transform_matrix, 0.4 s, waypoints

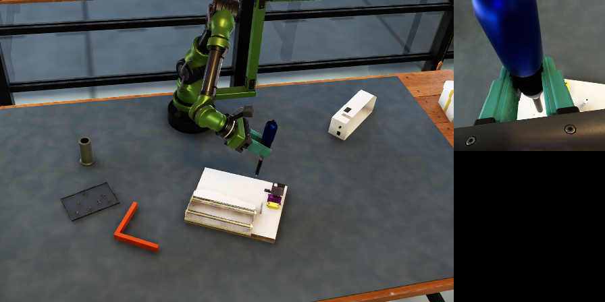R 403 132 206, 14 82 -55, 99 -16 1, 29. Camera 1477 -307 1243, -70 21 -68, 23 97 7
matrix: 0.081 0.987 0.142 0.403 0.543 -0.163 0.824 0.132 0.836 0.010 -0.549 0.206; gripper: 0.029

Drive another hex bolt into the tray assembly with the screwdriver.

matrix: 0.072 0.985 0.155 0.411 0.445 -0.171 0.879 0.179 0.893 0.006 -0.450 0.188; gripper: 0.000
